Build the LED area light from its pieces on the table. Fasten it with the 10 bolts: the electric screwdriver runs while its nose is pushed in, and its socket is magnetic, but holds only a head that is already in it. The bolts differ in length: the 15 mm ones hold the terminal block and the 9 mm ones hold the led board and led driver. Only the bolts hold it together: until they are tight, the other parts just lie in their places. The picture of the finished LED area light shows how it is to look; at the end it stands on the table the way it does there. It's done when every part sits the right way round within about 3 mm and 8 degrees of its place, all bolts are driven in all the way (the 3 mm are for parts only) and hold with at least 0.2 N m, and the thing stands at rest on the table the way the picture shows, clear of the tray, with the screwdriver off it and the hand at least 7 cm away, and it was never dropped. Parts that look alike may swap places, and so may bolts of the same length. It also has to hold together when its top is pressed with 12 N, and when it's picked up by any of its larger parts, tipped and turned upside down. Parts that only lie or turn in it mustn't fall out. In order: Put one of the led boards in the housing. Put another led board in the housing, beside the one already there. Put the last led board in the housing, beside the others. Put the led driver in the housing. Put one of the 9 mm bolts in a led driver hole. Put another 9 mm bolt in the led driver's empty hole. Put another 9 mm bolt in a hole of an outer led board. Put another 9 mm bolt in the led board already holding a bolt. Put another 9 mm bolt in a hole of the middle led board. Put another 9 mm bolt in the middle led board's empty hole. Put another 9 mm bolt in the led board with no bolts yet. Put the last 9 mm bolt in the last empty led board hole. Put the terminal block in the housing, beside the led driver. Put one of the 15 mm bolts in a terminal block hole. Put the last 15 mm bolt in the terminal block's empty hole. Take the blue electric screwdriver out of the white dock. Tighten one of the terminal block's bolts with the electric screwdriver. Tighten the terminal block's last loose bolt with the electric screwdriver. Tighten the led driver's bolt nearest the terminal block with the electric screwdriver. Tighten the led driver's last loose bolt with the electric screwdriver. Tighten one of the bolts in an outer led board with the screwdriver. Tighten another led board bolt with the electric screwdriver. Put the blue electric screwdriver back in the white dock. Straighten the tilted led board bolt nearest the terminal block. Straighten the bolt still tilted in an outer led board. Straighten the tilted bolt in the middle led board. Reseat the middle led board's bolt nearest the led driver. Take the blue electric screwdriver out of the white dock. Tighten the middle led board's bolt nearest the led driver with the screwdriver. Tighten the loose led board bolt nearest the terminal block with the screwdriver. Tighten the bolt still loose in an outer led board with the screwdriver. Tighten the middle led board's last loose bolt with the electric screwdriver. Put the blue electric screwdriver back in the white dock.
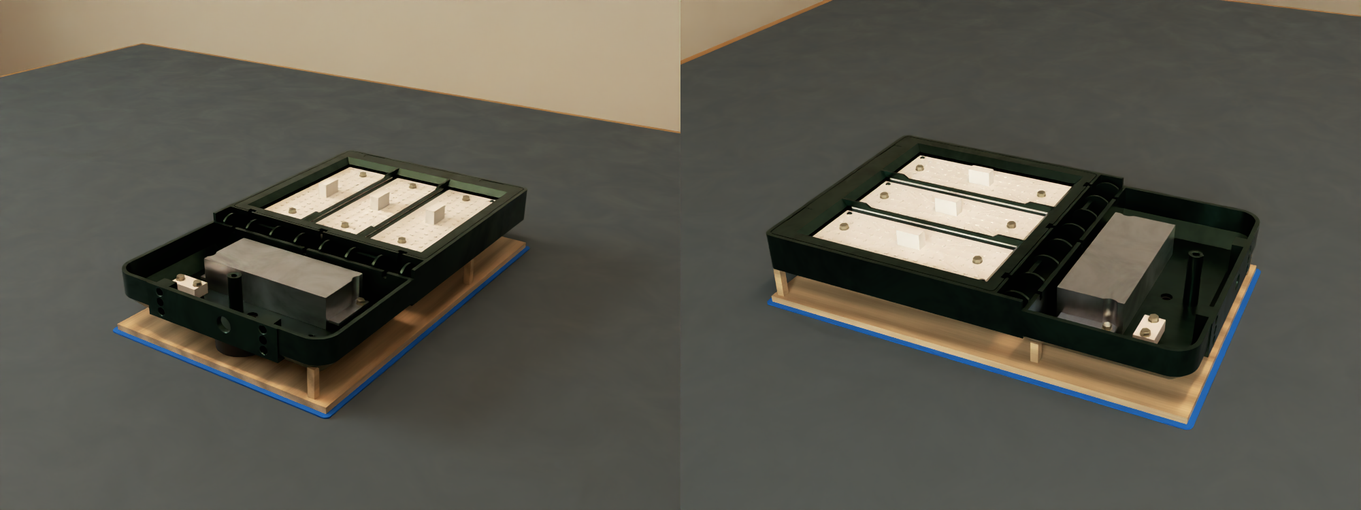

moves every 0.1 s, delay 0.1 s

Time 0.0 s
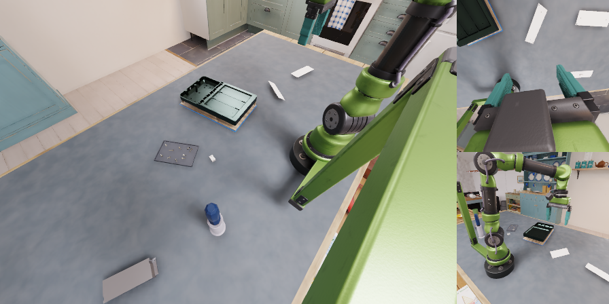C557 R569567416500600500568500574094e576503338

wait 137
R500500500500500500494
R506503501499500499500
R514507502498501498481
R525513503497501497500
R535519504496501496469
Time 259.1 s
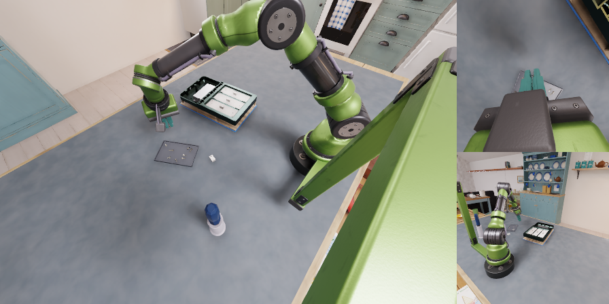C557 R443615365490596524594501535006e520529343

R521494548500522499500
R522495548500522499500
R521496547500521499500
R521497546501521499500
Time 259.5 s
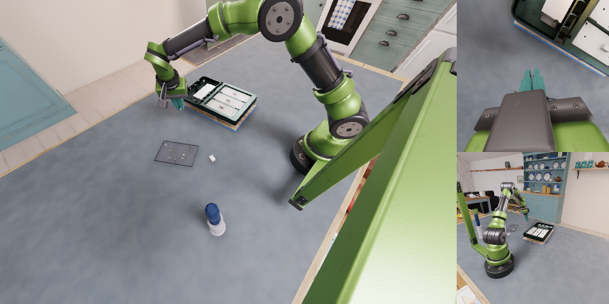C557 R452612385499597525600500503006e522528349

R521497547502522499500
R522498547502522499500
R523499546502521500500
R522501544503520500500
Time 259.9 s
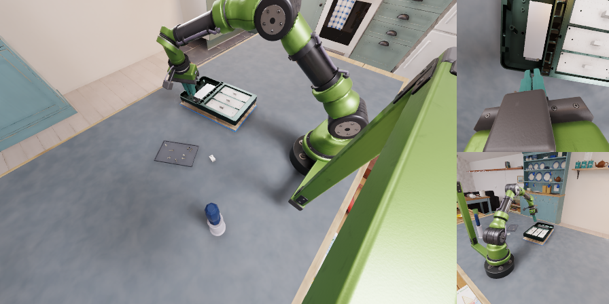C557 R462611405509596525596499471006e521531356

R520504539503518499500
R516510531503515499500
R510518518502509500500
R504520507
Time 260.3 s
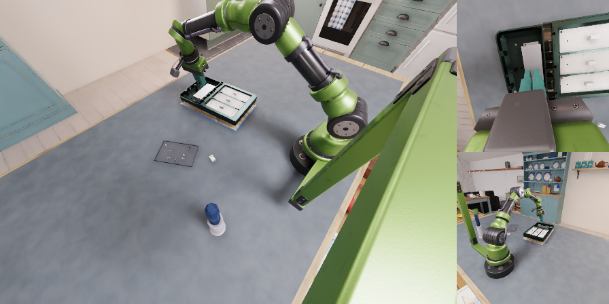C557 R470613421517595525585499447006e521535363

R501516502
R500510500500500500500
R500507499
R499504499500500500515e501501503
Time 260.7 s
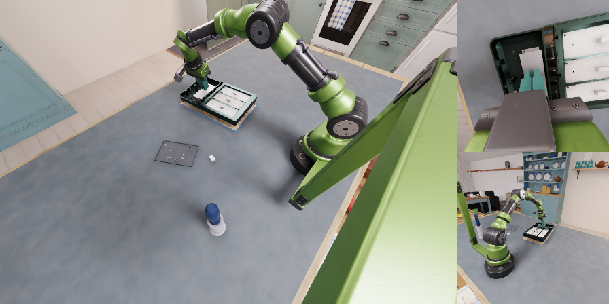C557 R472620424517595525583500444006e519538364

R500502499500500500507
hold
R500500500
hold
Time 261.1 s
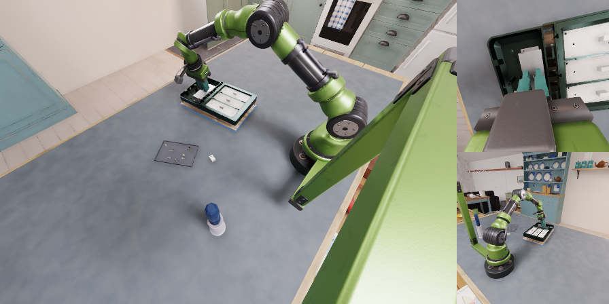C557 R472621423517595525583500444020e520538365

hold
hold
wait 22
R500500500503500498500
R500499500507500495500
